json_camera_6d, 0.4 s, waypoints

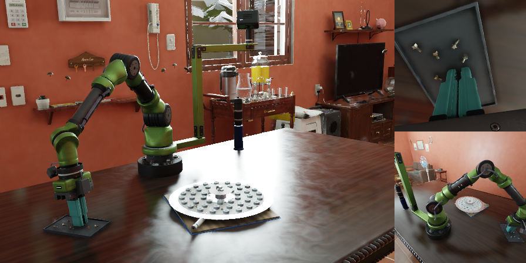R -314 238 1081, 15 98 14, 45 -19 87, 6. Camera 1228, -3 -98 -21
{"arm": {"position": [-0.314, 0.238, 1.081], "rotation": [-0.882, 0.062, 0.468, 0.449, -0.195, 0.872], "gripper": 0.006}}

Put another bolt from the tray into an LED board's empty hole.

{"arm": {"position": [-0.308, 0.218, 1.079], "rotation": [-0.887, 0.038, 0.460, 0.445, -0.193, 0.875], "gripper": 0.000}}
